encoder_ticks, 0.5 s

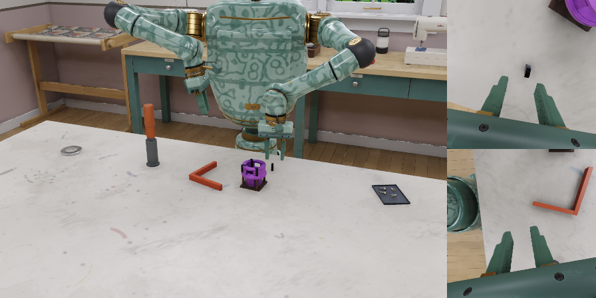R joints 121 46 -120 132 -105 67 -25, 370 -140 195, 1 22 -98, 100 -5 0, 27. L joints 96 26 -120 111 97 -74 -73, 397 104 48, -1 1 -100, -4 -100 -1, 40. Torso joints 304. Base. Camera 1846 183 705, -90 -16 -40, -17 99 -1
3420,2570,681,3549,856,2809,1768,27,3145,2338,685,3306,3155,1209,1219,40,304,0,0,2048

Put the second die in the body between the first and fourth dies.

3562,2601,642,3577,893,2994,1655,27,3131,2327,686,3289,3146,1217,1228,40,307,0,0,2048
